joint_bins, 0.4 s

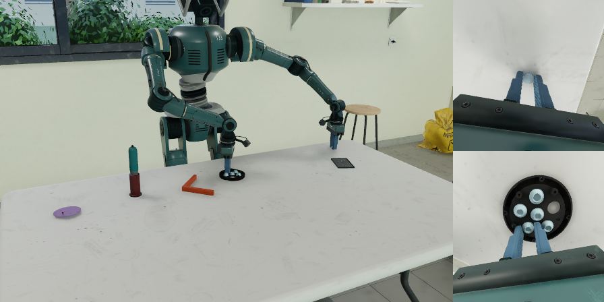R joints 58 13 -102 83 -120 70 20, 379 -11 780, 0 0 -100, 85 -53 0, 21. L joints 7 72 -38 61 -92 55 -126, 302 625 778, 0 -1 -100, -97 26 -1, 21. Torso joints 491. Base. Camera 1935 -759 1491, -85 40 -34, 43 90 1

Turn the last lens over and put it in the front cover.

128 128 128 128 128 128 128 57 128 128 128 128 128 128 128 40 128 128 128 128
